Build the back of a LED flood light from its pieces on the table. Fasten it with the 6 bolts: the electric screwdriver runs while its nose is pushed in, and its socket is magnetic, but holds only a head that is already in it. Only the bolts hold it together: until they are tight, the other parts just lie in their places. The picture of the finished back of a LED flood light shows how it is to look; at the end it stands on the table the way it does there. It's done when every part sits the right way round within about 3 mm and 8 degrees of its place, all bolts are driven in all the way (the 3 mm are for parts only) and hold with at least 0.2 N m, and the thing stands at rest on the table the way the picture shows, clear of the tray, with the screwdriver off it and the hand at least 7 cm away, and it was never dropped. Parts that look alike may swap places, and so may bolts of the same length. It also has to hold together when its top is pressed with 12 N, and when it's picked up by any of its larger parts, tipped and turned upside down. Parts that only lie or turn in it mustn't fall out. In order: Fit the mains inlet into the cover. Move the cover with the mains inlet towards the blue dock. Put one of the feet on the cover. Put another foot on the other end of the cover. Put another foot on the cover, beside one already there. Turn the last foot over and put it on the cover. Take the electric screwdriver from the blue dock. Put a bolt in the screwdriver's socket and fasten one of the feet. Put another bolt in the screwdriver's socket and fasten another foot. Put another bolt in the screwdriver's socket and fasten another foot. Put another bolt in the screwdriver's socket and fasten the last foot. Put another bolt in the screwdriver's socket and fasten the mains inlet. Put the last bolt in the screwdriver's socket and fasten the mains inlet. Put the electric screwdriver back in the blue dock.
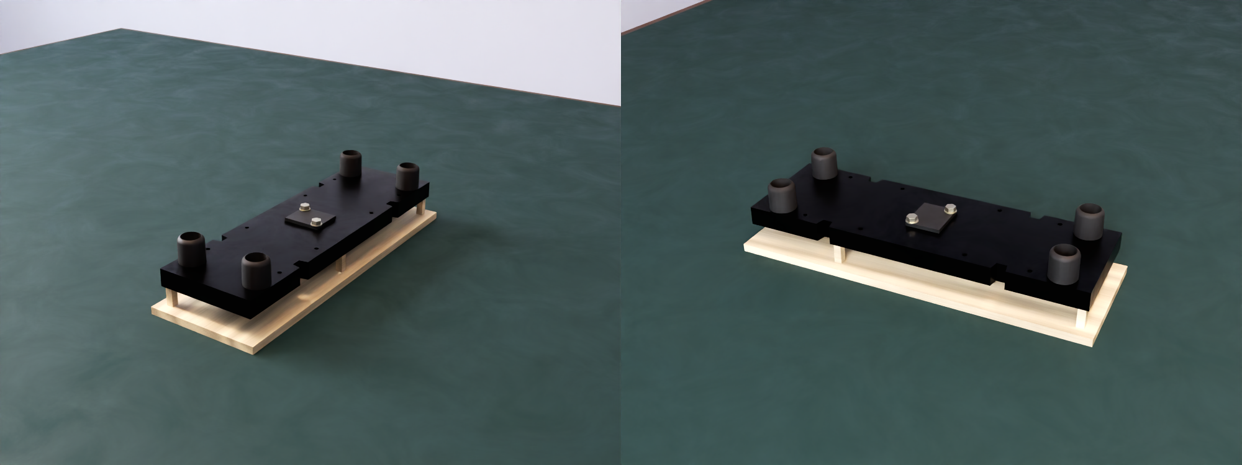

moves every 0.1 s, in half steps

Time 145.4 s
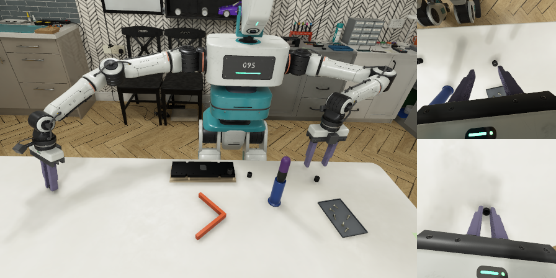C535 R360677416489598484415498552019e411590482 L614658434497600500599503511062e671587482

L534526501
L508526500
L500514500
hold
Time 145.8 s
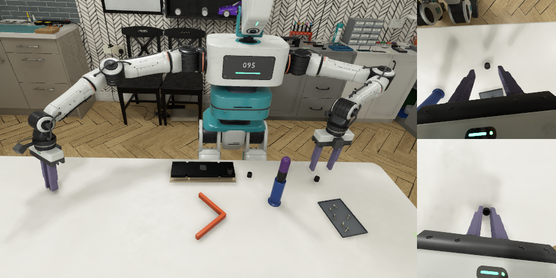C535 R360677416489598484415498552019e411590482 L618662434497600500599503512062e672588485

hold
hold
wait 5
R500496500
R500482500
